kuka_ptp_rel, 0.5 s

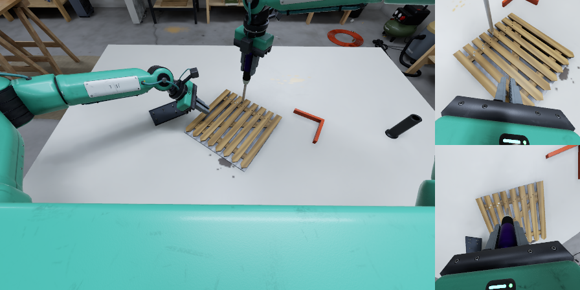R joints 115 19 -122 81 -62 72 91, 666 -102 223, 0 0 -100, -64 -76 0, 29. L joints 80 40 -98 98 -75 42 -46, 601 51 86, 6 -66 -75, -100 1 -9, 8. Torso joints 584. Base. Camera 125 1 600, 52 0 -86, 1 -100 0

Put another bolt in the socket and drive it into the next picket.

R: PTP_REL {A1 -2.24, A2 0.03, A3 -0.61, A4 -2.45, A5 -0.88, A6 -0.89, A7 -2.04}
R: GRIP(0.0)
L: PTP_REL {A1 7.82, A2 -7.08, A3 -8.47, A4 -8.06, A5 -9.51, A6 20.19, A7 -12.71}
L: GRIP(9.1)
SET_torso({t1 6.7})
